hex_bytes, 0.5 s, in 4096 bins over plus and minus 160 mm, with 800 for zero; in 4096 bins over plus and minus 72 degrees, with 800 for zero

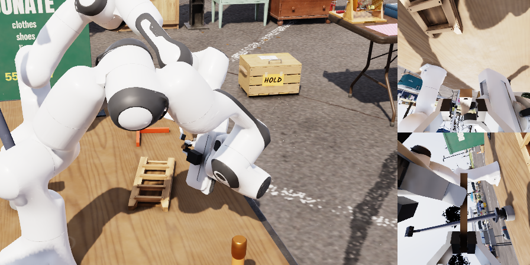R -15 713 1385, -73 -6 68, -21 97 -14, 8. L -12 711 1442, -30 82 -48, 94 18 -29, 28. Camera 940, 1 43 90, 100 -2 0

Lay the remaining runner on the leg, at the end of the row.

7FD8017FE800801800FFF7FB7FC825800800801FF0
